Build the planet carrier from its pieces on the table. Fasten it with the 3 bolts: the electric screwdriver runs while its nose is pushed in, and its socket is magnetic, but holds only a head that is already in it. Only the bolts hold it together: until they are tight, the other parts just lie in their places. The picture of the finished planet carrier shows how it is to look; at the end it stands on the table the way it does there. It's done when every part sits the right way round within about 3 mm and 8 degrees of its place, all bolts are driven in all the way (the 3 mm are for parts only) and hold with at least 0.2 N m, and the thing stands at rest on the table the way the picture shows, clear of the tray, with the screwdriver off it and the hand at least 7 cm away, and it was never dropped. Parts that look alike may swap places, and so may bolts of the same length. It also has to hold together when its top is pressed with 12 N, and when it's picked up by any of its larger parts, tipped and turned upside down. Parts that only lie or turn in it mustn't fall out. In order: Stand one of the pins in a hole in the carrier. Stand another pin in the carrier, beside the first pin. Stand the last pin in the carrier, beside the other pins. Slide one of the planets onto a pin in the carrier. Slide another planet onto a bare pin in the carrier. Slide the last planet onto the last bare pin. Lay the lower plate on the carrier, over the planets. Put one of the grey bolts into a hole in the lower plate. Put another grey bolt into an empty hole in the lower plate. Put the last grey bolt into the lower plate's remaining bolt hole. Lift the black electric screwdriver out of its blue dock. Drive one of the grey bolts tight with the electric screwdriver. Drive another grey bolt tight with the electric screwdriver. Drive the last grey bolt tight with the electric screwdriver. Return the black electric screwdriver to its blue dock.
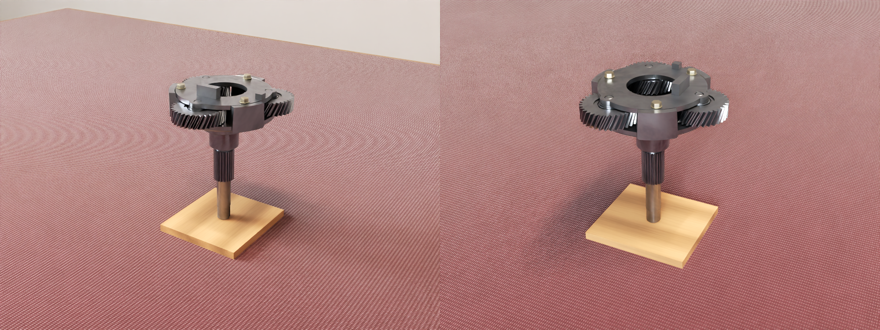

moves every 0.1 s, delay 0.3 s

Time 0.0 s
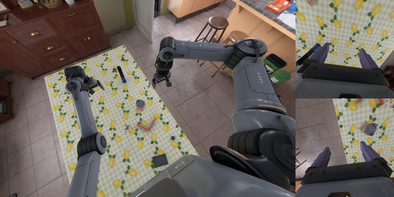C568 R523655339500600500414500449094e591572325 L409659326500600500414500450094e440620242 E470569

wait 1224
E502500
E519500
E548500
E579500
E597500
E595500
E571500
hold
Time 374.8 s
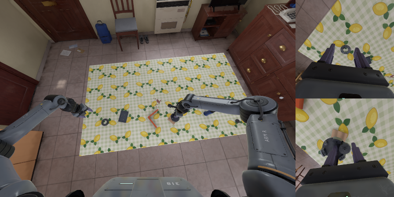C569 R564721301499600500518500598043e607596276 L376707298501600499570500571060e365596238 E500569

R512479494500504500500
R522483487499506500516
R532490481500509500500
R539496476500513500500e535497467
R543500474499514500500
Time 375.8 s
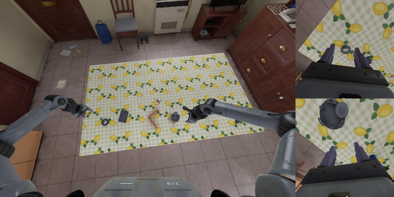C569 R591710286499600500545500589059e634586253 L376707298501600499570500571060e365596238 E500569

R544508474500514500500e515498464
R545508474500513500500
R545508474500513500500
R544508475500514500500
R544510474500514500500
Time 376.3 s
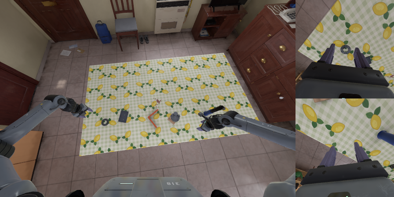C569 R613714272499600500565501576059e642584237 L376707298501600499570500571060e365596238 E500569

R544512474500513500500
R543513474500513500500
R544513475500513500500
R544514475500513499500
R543515474500514499500
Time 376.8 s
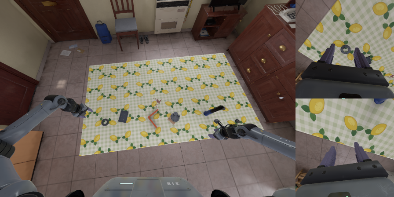C569 R640720256499600500584501554059e646582223 L376707298501600499570500571060e366596238 E500569

R542516474500513500500
R542517476500513500500
R539517478500512500500
R533515481500510499500
R523510487500507499500
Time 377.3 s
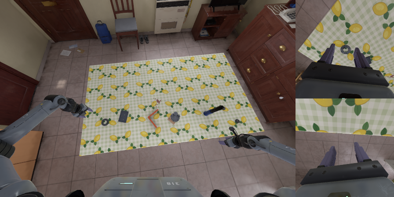C569 R662727243499600500594501534059e645586223 L376707298501600499570500571060e366596238 E500569

R513506493501504500500
R506503497
hold
hold
hold
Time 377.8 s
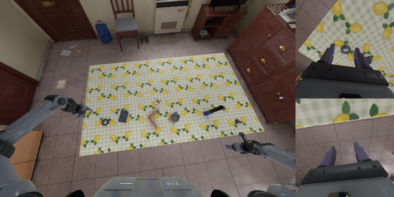C569 R678734234499600500598501517059e642597224 L376707298501600499570500571060e366596238 E500569

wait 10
B501500500
B507499499
B516498499
B526496498
B535495497
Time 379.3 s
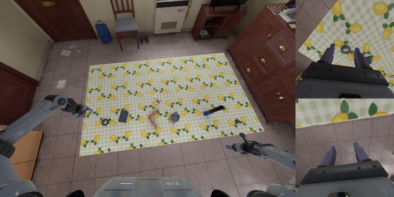C569 R678734234499600500598501517059e642597225 L376707298501600499570500571060e366596240 E500569

B544494497
B551493497
L500500502 B557491496
B561491495
B564491495
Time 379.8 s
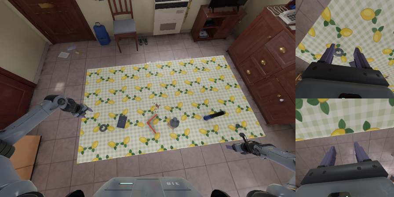C569 R676732238499600500598501518059e641595230 L375705301501600499570500571060e365594245 E500569

B565490495
B565490495
B564491495
B560491496
B555492496
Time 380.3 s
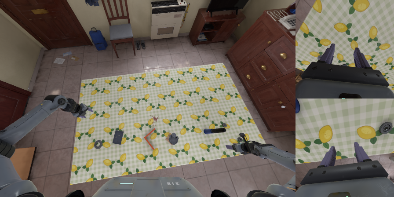C569 R673733236499600500599501516059e638595225 L373706303501600499571500570060e362595243 E500569

B550493496
B543494497
B534495498
B525496498
B516497499
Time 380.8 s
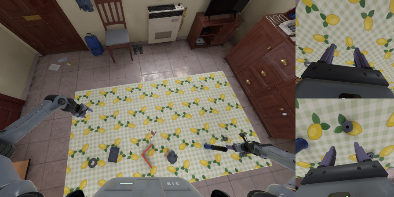C568 R676733236499600500598501517059e640596225 L374706300501600499570500571060e363596240 E500569

hold
hold
hold
R500500500
hold
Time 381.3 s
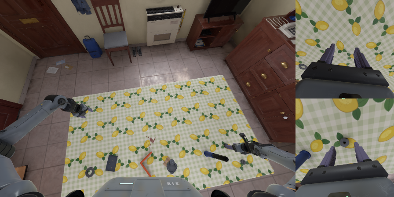C569 R672734228499600500599501516059e636597218 L372707296501600499571500570060e360596236 E500569

hold
hold
hold
hold
hold
hold
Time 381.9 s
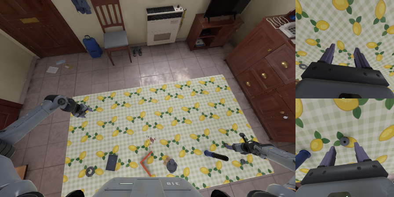C569 R672734228499600500599501516059e636597218 L372707296501600499571500570060e360596236 E500569

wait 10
R500501500
R500503500
R500504501
R500506501
R500506501
R500506501
R501504501
R500502500
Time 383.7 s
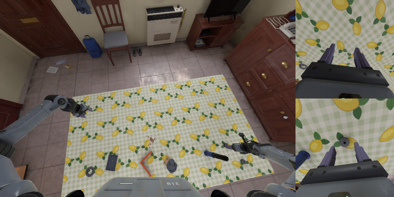C569 R672736228499600500599501516059e635600218 L372707296501600499571500570060e360596236 E500569

hold
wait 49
R500500500500500500492
R500502500
R500504500
R499508500
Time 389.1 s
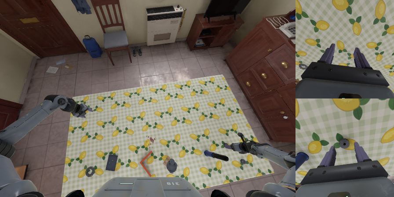C569 R672738228499600500599501516059e634601219 L372707296501600499571500570060e360596236 E500569

R499512501
R499515500
R499515500
R499511500
R500507500
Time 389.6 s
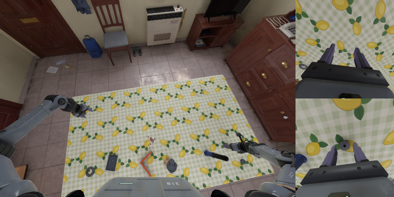C569 R672742229499600500599501516051e632606219 L372707296501600499571500570060e360596236 E500569

hold
hold
hold
hold
hold
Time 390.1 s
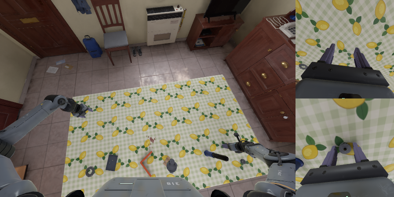C569 R672746228499600500599501516051e628613219 L372707296501600499571500570060e360596236 E500569

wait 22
R500500500500500500460
R500500500500500500460
R500500500500500500460
hold
R500500500500500500460
R500500500500500500490
R500500500500500500490
R500500500500500500490
hold
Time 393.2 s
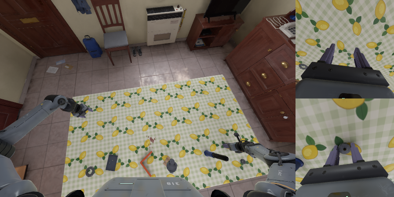C569 R672746228499600500599501516038e628613219 L372707296501600499571500570060e360596236 E500569

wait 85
R500498500
R500495500
R500489501
R497482501500501500500
R489479504500503500500
R478480508500506500500
R467482513500509500500
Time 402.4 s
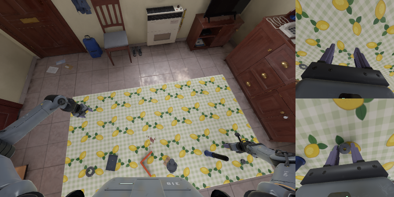C569 R671743229500600500599500516038e630609219 L372707296501600499571500570060e360596236 E500569

R459484516500511501500
R455486517499512501500
R454487518499512500500
R455487518500513500500
R454487517500513501500
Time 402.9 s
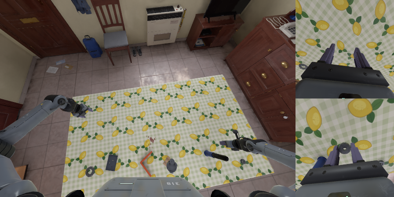C569 R653732236500600500600500498038e638590217 L372707296501600499571500570060e360596236 E500569

R454486517500512501500
R454487518500512500500
R455487518500513500500
R455487518500513500500e497501512
R455488518500512500500
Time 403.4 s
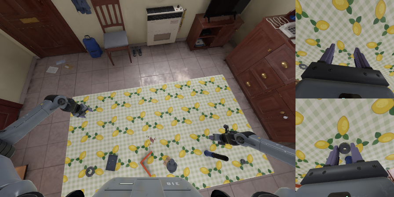C569 R630725245500600501597500476038e639586216 L372707296501600499571500570060e360596236 E500569

R455488518500512500500
R454487517500512501500
R454487517500512501500
R454487517499513500500
R453486518499513500500
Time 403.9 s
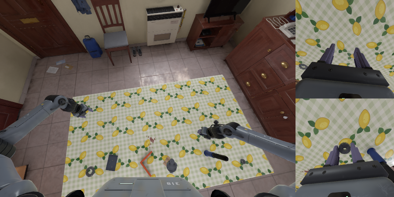C569 R605718255500600501589500454038e638588222 L372707296501600499571500570060e360596236 E500569

R456487518500512500500e486511528
R461488516500511500500
R469490512500509500500
R479494508500506500500
R489498504
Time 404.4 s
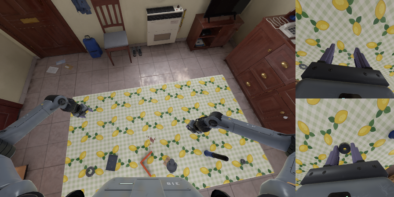C569 R578710266500600501574500433038e631595237 L372707296501600499571500570060e360596236 E500569

R496499501
hold
hold
hold
hold
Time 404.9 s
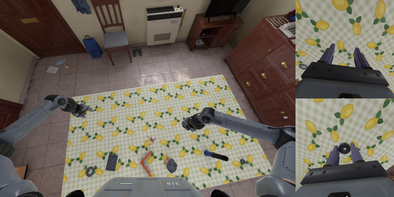C569 R572708268500600501570500429038e628596241 L372707296501600499571500570060e360596236 E500569

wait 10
B496499493
B488497478
B478495461
R502500498 B470493448
B466492442
B467492443
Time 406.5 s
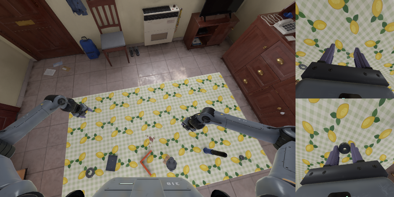C569 R577707264500600501569500427038e633595236 L378705296501600499573500569060e365595237 E500569

B472493451
B481494465
B491497483
B495497489
B490494478
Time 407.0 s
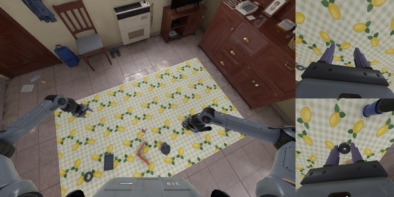C569 R578704264500600501569500427038e634593237 L379703296501600499573500569060e366592237 E500569

B480488460
B472485447
B469483441
B470483442
B475486452
